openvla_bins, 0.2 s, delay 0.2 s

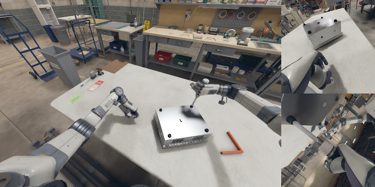R 339 -58 675, -51 -55 67, -85 44 -29, 0, tips 16 41 123, 17 49 125, 7 41 75, -10 39 73, -22 37 71. L -66 186 763, -3 92 38, -100 -5 4, 11, tips 17 -29 106, 17 -66 108, 6 -43 74, -10 -40 66, -21 -39 59. Base. Camera 1466, 0 -72 -70

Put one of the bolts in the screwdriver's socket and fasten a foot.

128 129 129 128 128 128 0 128 128 128 128 128 128 128 128 128 128 128 128 128 128 128 128 128 128 128 128 128 30 128 128 128 128 128 128 128 128 128 128 128 128 128 128 128 128 128 128
